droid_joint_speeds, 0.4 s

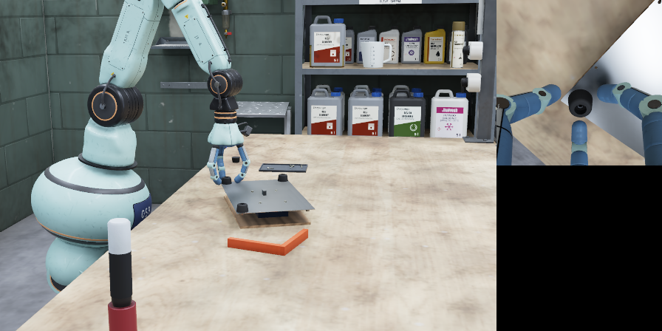R joints 11 4 137 4 29 46, 287 -61 817, -1 -1 -100, 51 -86 1, 44, tips 0 -30 146, 26 15 146, -26 15 147. Torso joints 155. Base. Camera 685 -1849 1244, -18 96 -21, 98 18 -1

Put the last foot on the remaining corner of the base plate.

[0.00, -0.09, -0.02, -0.01, 0.10, 0.02, 0.69, 0.000, 0.000, 0.000, 0.000, 0.000, 0.000, 0.000, 0.000, 0.000, 0.000, 0.000, 0.000, 0.000]
